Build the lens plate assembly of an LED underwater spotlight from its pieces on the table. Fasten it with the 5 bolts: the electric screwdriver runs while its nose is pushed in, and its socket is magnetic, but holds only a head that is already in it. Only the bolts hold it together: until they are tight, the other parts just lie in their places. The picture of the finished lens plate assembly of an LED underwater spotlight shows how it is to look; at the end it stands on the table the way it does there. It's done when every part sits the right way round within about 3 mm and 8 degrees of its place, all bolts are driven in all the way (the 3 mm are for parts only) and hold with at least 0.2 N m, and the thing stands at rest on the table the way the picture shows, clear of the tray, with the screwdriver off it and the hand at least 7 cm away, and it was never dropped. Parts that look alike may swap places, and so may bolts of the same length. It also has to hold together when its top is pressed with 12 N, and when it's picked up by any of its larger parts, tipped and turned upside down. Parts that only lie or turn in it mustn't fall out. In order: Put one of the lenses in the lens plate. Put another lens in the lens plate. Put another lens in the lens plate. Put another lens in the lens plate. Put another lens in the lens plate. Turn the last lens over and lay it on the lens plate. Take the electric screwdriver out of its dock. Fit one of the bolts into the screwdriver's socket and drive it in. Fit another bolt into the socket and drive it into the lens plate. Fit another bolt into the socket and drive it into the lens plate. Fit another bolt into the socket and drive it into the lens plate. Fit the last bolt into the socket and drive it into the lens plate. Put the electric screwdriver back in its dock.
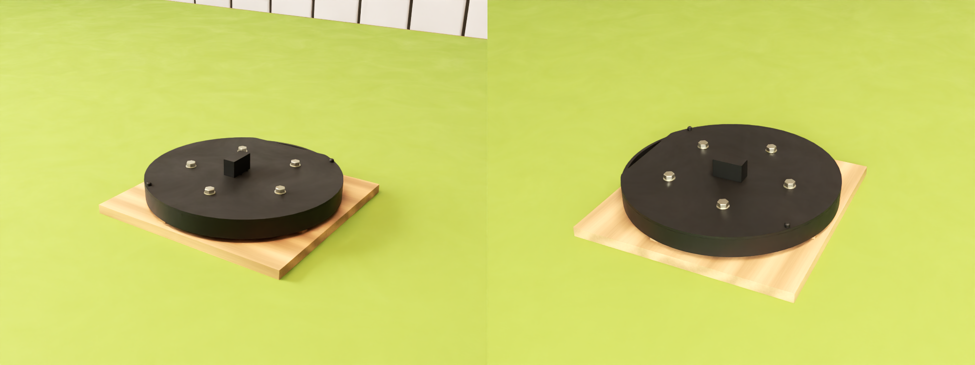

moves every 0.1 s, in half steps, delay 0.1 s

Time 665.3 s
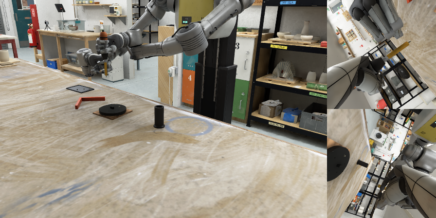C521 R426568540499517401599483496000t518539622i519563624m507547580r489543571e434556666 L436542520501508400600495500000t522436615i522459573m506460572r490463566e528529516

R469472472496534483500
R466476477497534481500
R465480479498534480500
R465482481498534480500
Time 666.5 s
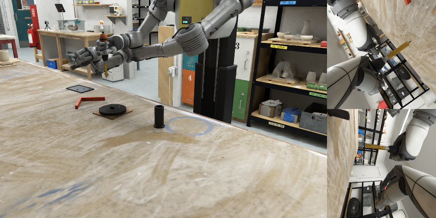C521 R401561531447532422558446439000t518539622i519563624m507547580r489543571e444565665 L436545521497507400600495497000t522436615i522459573m505460572r490463566e530530516

R472508514504528476500 L489558506502522501500e518510494
R477510514505528474500 L487566505502524501500m500491491
R480514516506526474500 L484568502502526501500r500492493
R482518518506526474500 L485564500502524501500
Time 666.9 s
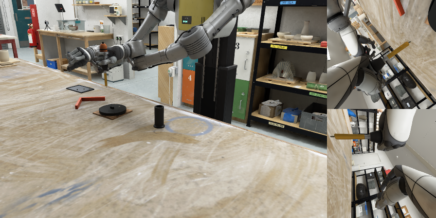C521 R394564535440545434534439428000t518539622i519563624m507547580r489543571e444564666 L432558522482507402598496482000t522436615i522459573m505460572r490463566e533533515

R482520523507526473500 L487558501502518501500m501490492e506510500
R487522525507524473500 L487550505502514501500
R489524526507524473500e478482510 L487542505
R494526524507524473500 L490536502
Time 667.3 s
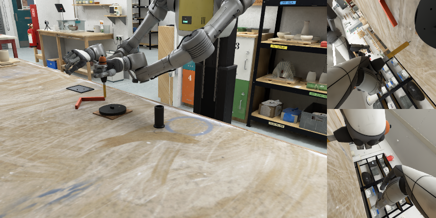C521 R390569540440560447508439421000t518539622i519563624m507547580r489543571e441561669 L428570522471507405596496471000t522436615i522459573m506460573r490463566e534536517

R498526525510522472500 L497530503m500491491
R504528528510520472500 L502524501
R504528532512522472500 L504516500
R507530535512522470500 L504510502r499492493
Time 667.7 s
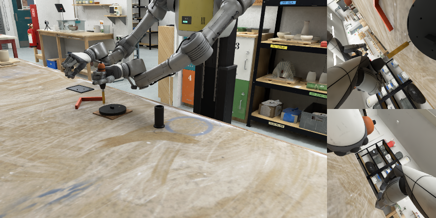C521 R390576546447575461483445418000t518539622i519563624m507547580r489543571e438558672 L426577523471507405595496470000t522436615i522459573m506460572r490463566e534539519

R511530535512520470500
R517532537512520470500
R524532536512518470500
R527530535512518470500 L504496500501500498500
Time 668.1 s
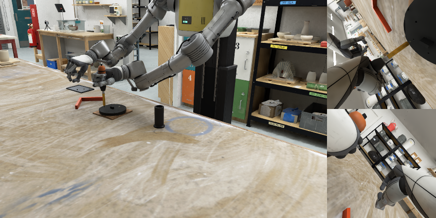C521 R392584554459588474460458419000t518539622i519563624m507547580r489543571e437557675 L426578523470507405595496470000t522436615i522459573m506460572r490463566e534539520

R528530536514518471500
R530528537514516471500
R531524535513514473500
R532520533512512477500
